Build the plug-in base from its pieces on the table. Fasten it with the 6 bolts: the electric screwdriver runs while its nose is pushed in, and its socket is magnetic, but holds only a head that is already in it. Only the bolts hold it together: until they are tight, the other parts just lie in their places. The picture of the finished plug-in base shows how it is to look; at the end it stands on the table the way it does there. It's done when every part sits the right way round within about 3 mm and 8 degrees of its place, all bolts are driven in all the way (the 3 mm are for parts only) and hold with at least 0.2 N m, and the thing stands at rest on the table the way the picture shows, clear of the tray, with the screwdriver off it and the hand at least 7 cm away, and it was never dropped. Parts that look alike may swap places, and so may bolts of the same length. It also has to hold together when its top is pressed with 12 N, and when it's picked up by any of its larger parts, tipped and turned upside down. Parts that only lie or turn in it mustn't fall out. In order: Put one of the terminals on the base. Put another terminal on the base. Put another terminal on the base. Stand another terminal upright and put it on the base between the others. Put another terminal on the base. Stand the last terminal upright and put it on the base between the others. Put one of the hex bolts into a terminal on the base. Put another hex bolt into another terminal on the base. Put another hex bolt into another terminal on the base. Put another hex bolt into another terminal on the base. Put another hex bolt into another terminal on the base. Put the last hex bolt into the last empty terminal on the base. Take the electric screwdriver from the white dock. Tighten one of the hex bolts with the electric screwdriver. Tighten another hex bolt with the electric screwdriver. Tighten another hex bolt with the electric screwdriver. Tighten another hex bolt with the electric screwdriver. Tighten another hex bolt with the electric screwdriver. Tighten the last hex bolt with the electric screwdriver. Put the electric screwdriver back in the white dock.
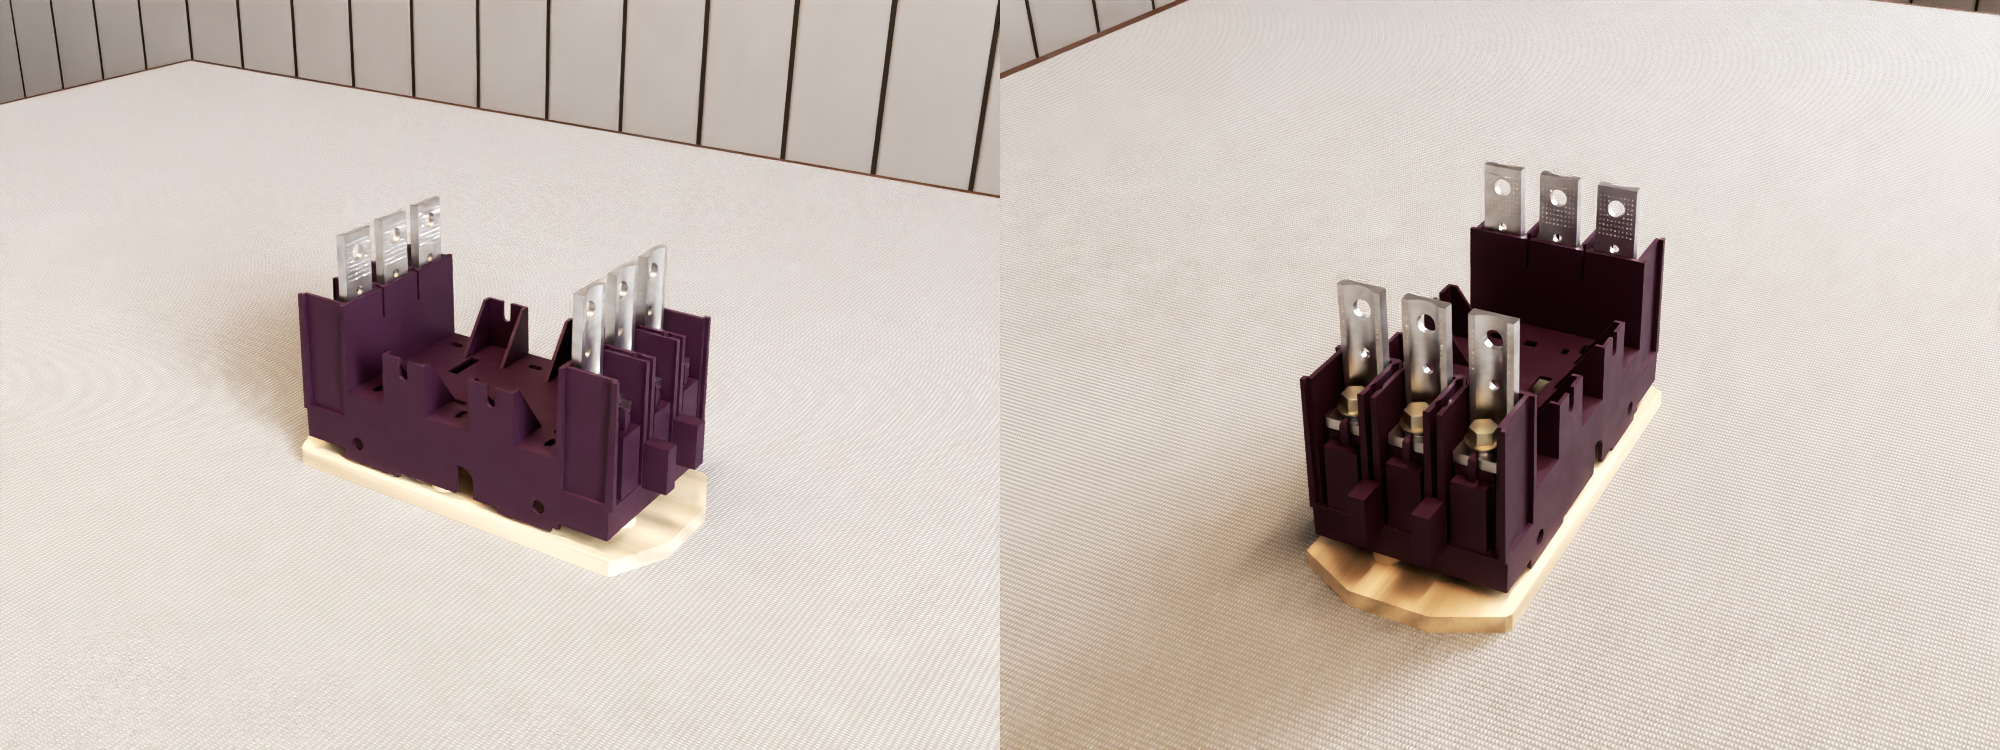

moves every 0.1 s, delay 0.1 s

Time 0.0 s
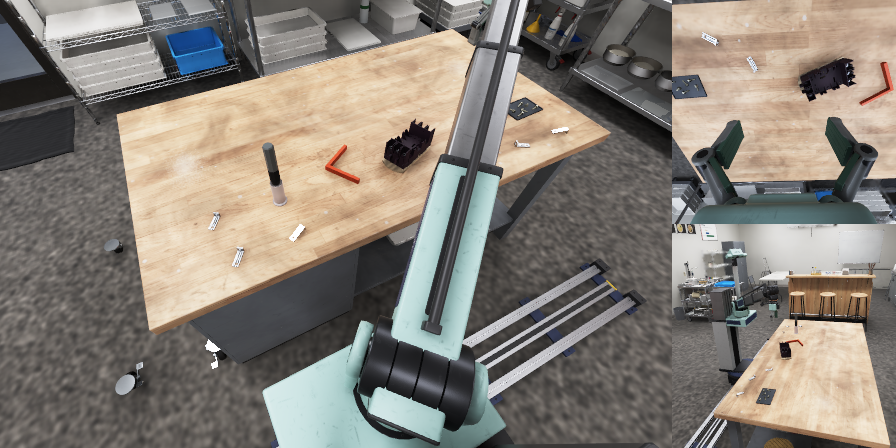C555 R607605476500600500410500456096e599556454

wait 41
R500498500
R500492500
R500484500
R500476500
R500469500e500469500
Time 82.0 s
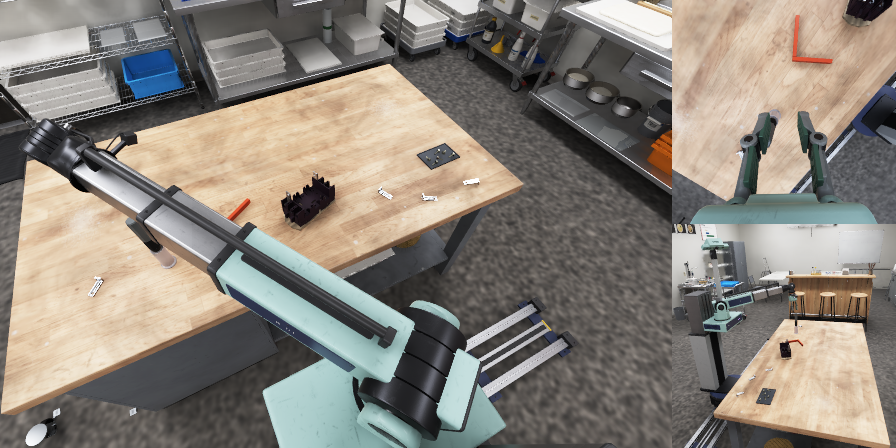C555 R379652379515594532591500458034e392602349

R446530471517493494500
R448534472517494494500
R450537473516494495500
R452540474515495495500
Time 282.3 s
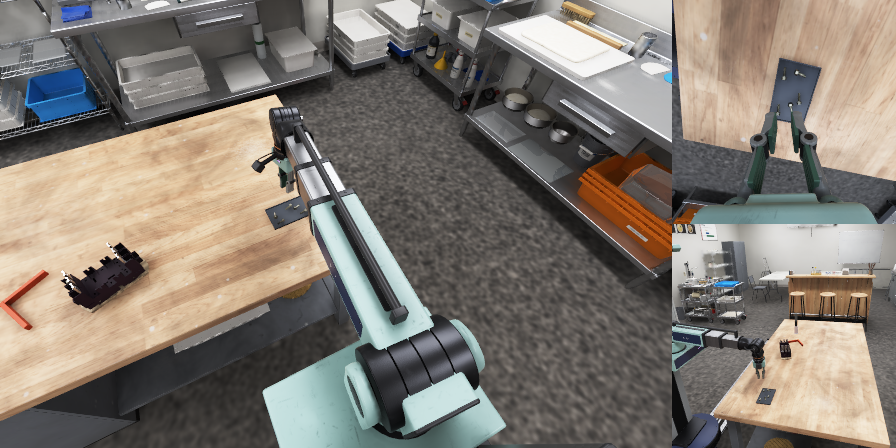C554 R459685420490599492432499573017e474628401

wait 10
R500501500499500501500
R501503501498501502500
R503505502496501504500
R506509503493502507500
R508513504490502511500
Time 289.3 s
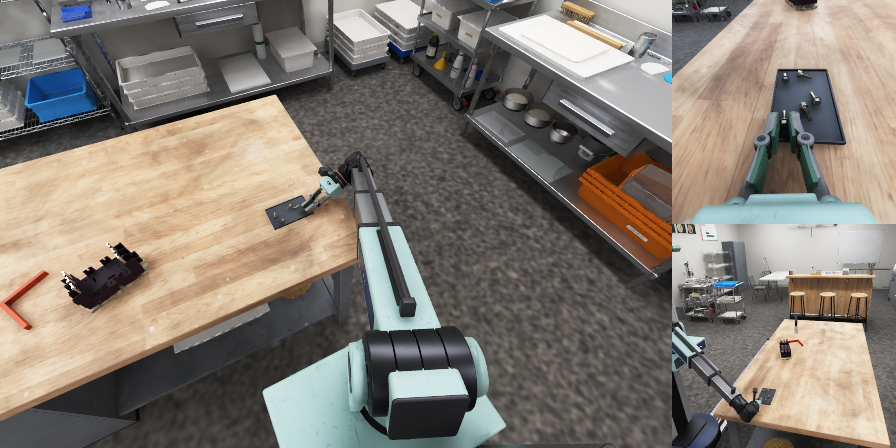C554 R473721426424541450445501584012e517688432

hold
R499499499
R498500498
R497500498
hold
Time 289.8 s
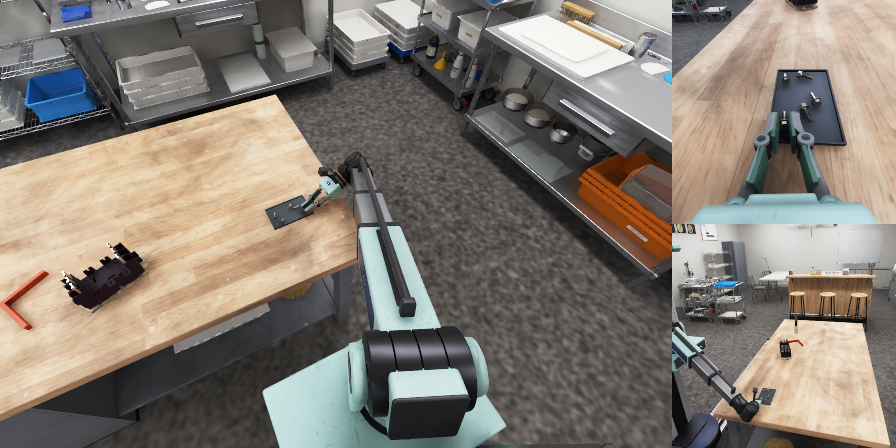C554 R472720426424541450445501584012e517688431

hold
R500500500500500500488
hold
hold
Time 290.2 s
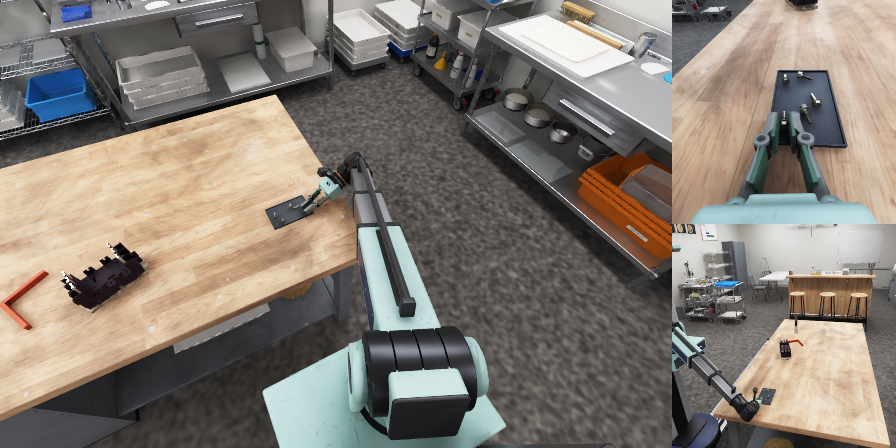C554 R472720426424541450445501584011e517688431

hold
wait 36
R500499500
R500497500
R499494499
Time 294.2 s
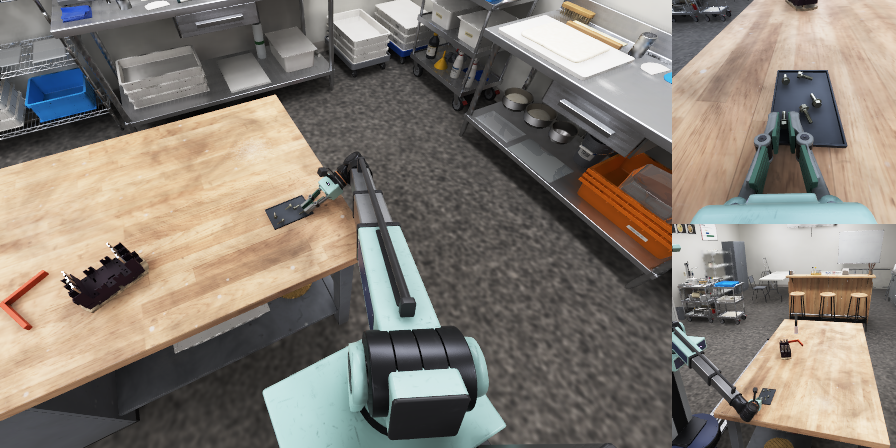C554 R472720426424541450445501584010e517688431

R495490497501500499500
R488487494502499498500
R477485488503499496500
R467483482505499493500
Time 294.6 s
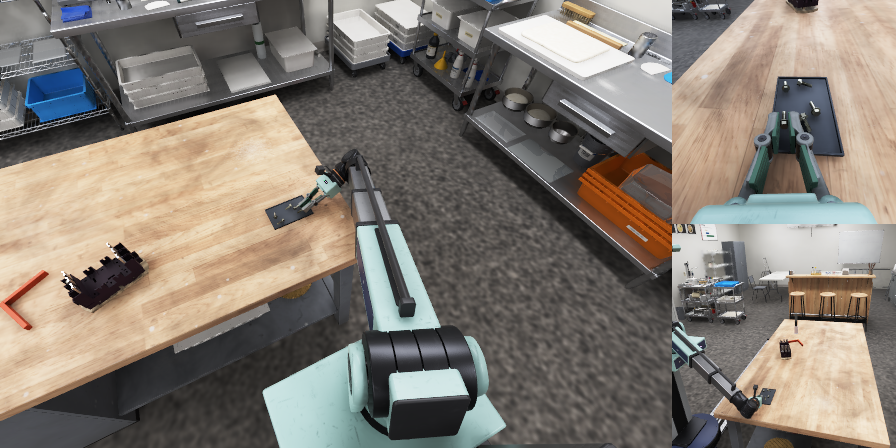C554 R470717424425543450445500583010e515685430

R455482476506498491500
R448482472507498490500
R444483470508498489500
R443483470508498489500
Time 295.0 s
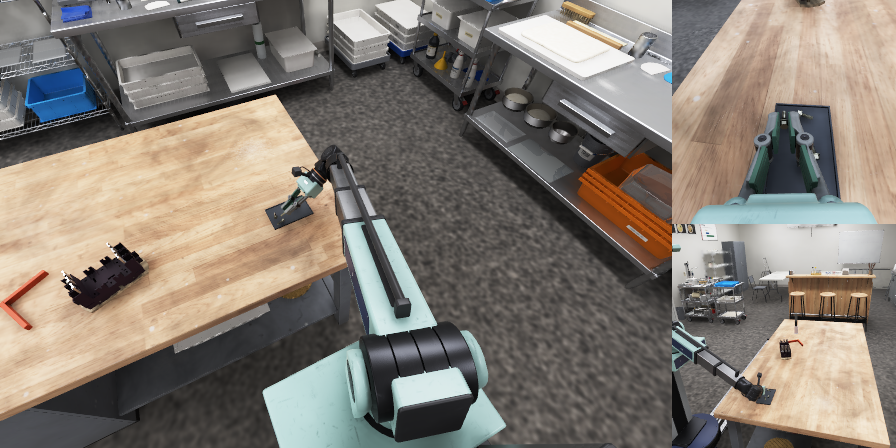C554 R454711416431554452443501582010e500674422

R443483469508498489500
R443484470508498489500
R443484469508498489500
R443483469509497489500
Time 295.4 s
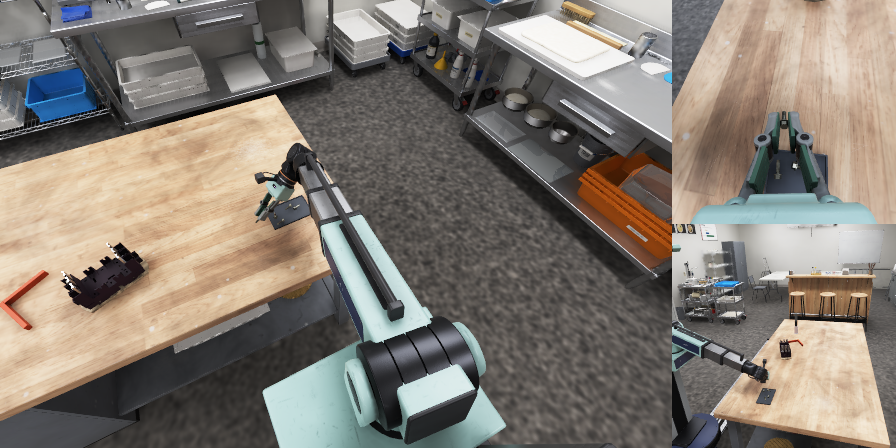C554 R435705406441568456441501580010e479662410

R442483469509497489500
R442483469509498489500
R443484469508498490500
R443485469508498490500
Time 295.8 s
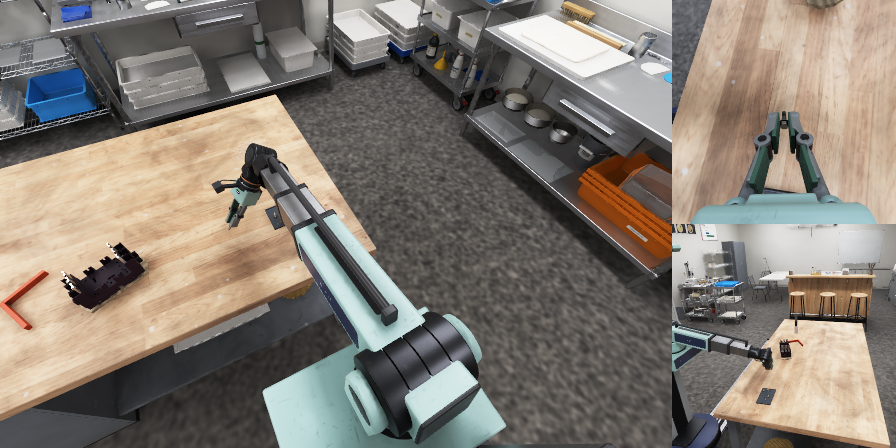C554 R412699394454581463438500578010e451649394

R444485469508498490500
R443485469509498490500
R443485469509497490500
R442485469509497489500
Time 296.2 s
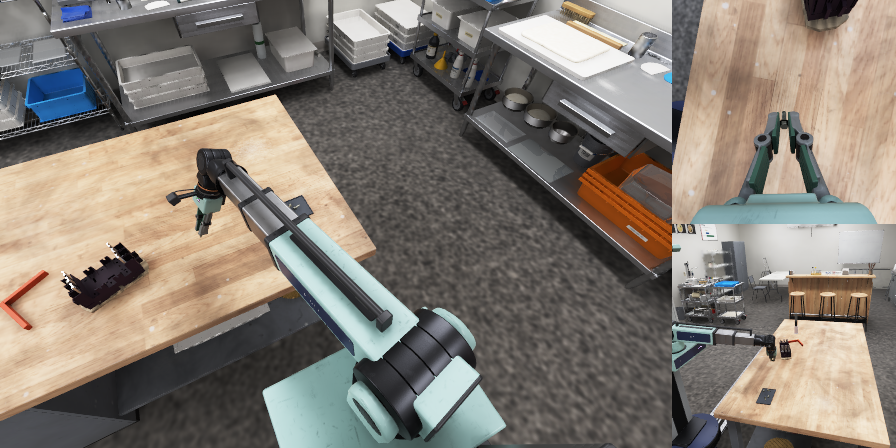C554 R395694385464588470436500577010e435642384

R442486469509497489500
R442486469509498490500
R442486469509498490500
R442486468509498490500
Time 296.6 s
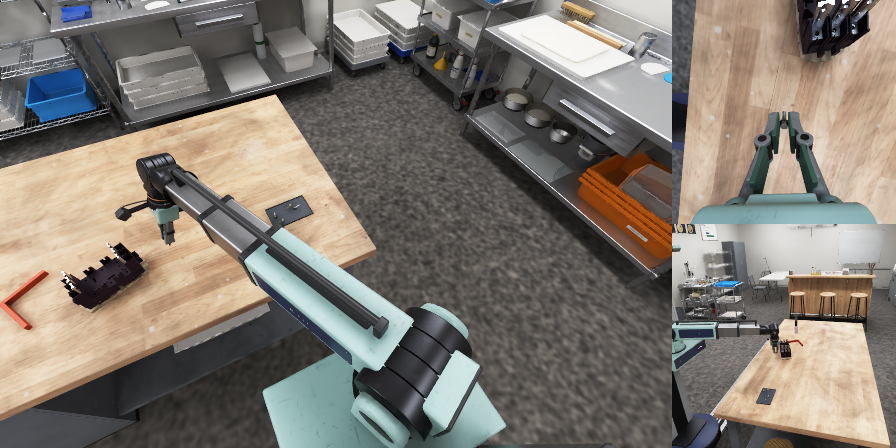C554 R375690374477595479434500575010e410635372

R442486468509497490500
R443486469510497490500
R442486470510497490500
R442487470510498490500
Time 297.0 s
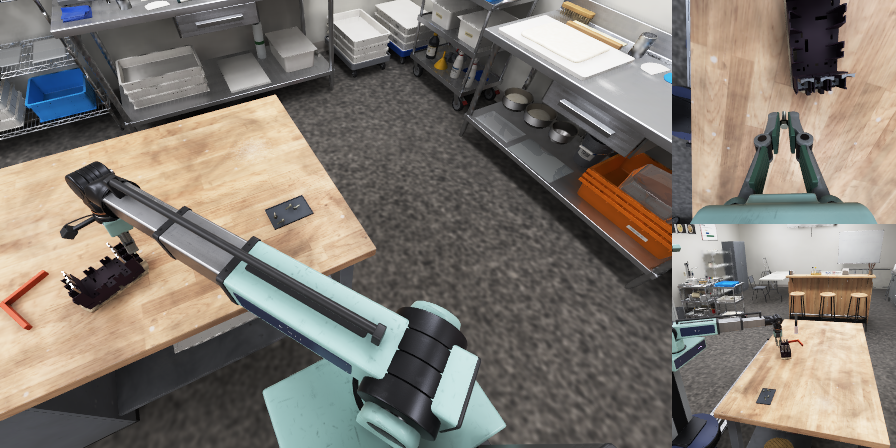C554 R355685363490599490431500573010e386628358

R442487470509498490500
R443487470509498490500
R443488469510497490500
R444490469510497491500
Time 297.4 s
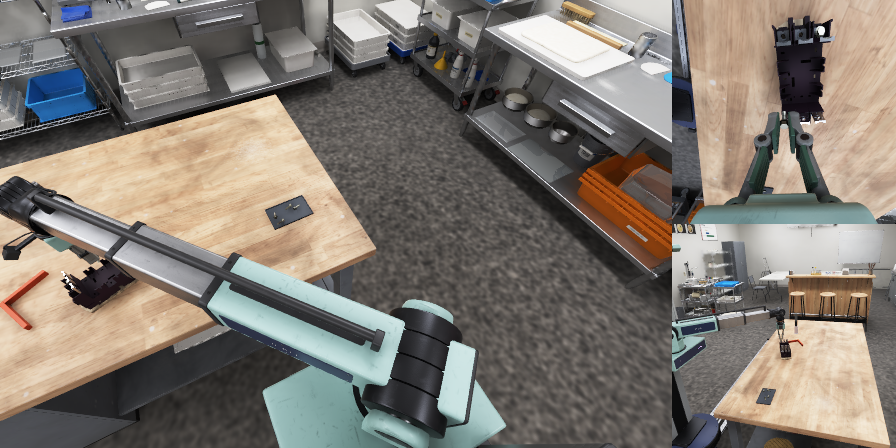C554 R333680352504600503429501571010e354623341

R448494471509497492500
R454500475508498493500
R465511481506499494500
R476522486504499496500
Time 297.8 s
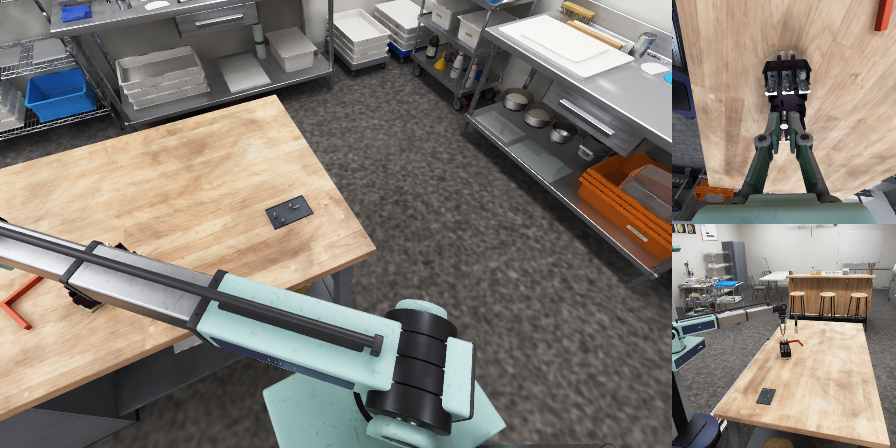C554 R318678343512599512427500569010e337622331

R487532492
R494536497501500499500
R498533500
R499528500
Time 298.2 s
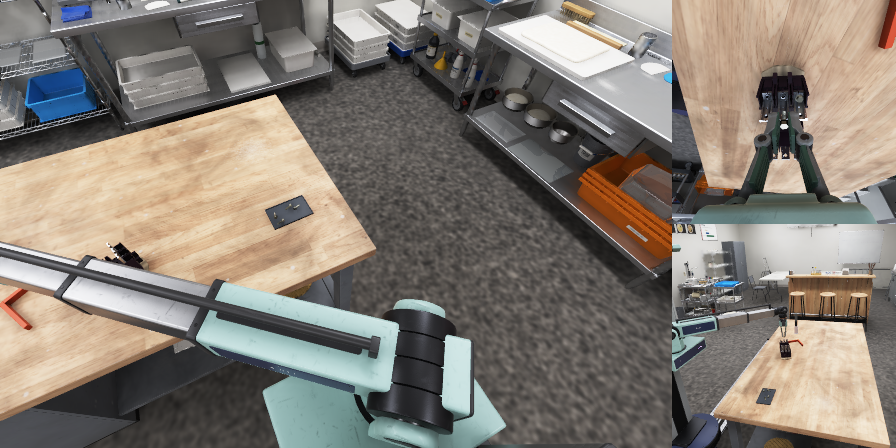C554 R313690341515598515427501569010e328634325

R500519500
R500513500
R500507500
hold
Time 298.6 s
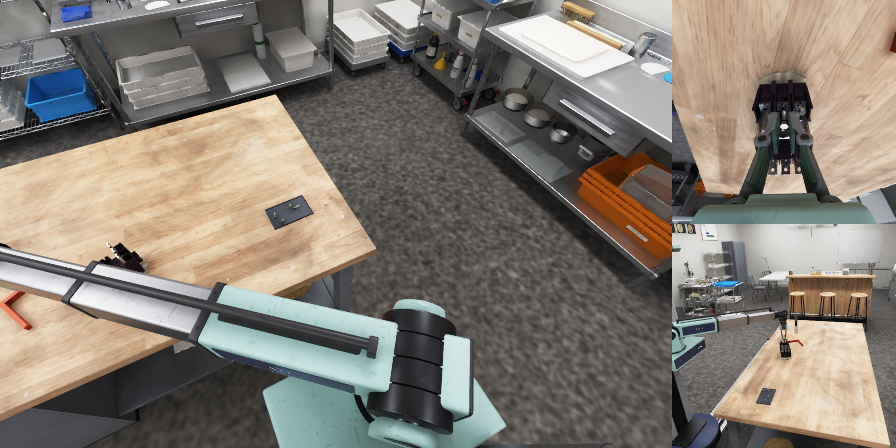C554 R313696341515598515427500569010e328639325

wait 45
R501501500
R502503501
R503505501501500501500
R502506501
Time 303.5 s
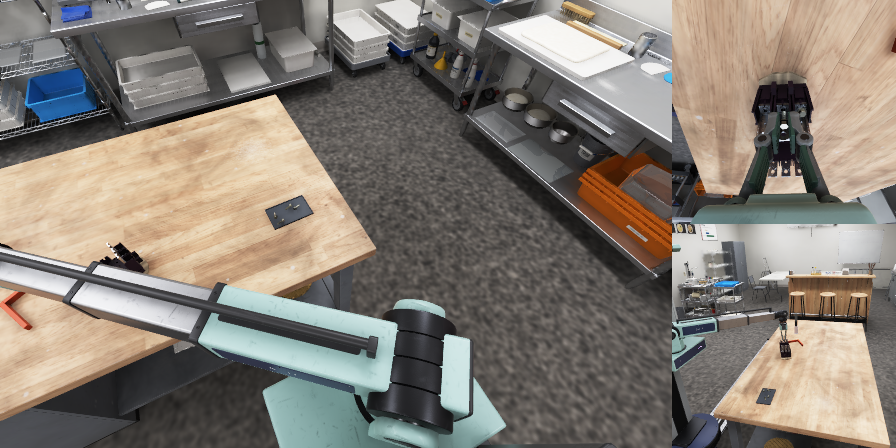C554 R313697341515598515427500569010e329639326

R502505501
R501505500
hold
R501503500
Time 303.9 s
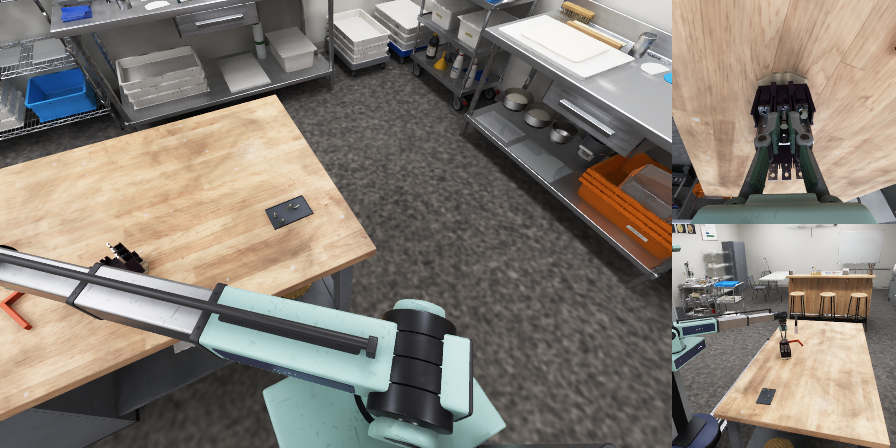C554 R314698341514598516427499569010e329641325

R501501501
hold
R500501502
R499501501
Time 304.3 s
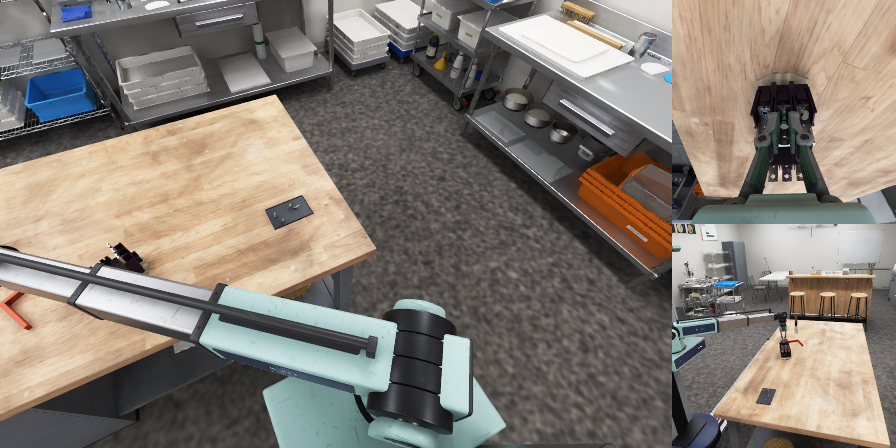C554 R314699341514598516427499569010e330641326

R498501500
hold
R498501499
hold
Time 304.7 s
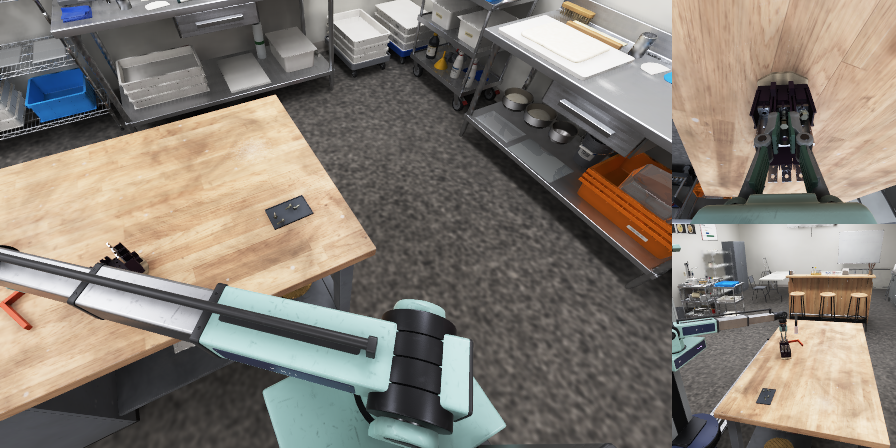C554 R314699341514598516427500569010e329641326

R499501498
R500501498
R501501499
hold
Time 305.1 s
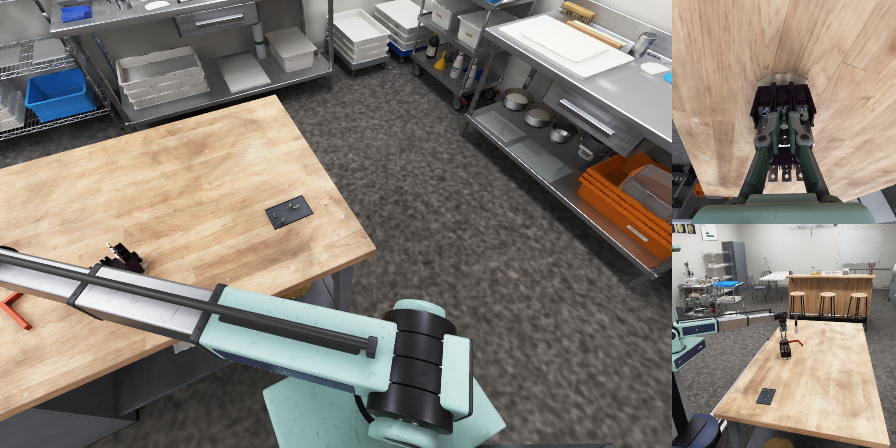C554 R314699341514598516427499569010e329641325

R501501500
R501500501
hold
hold
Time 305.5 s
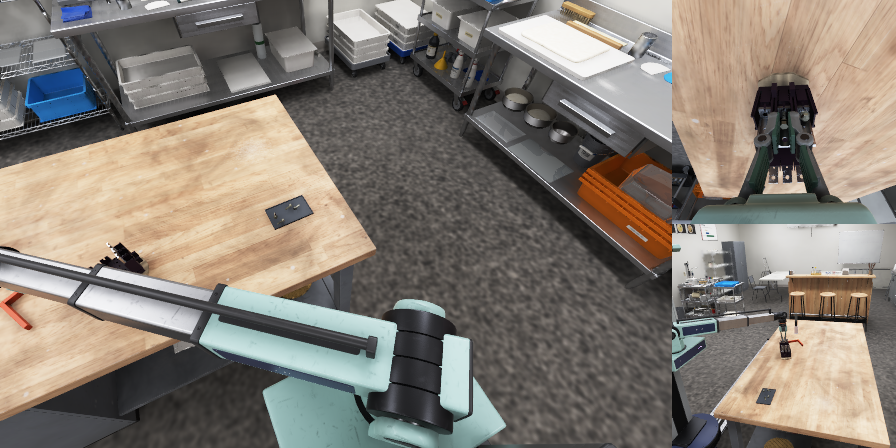C554 R314699341514598516427499568010e330641325

R500500501
R500501500
R499501500
hold
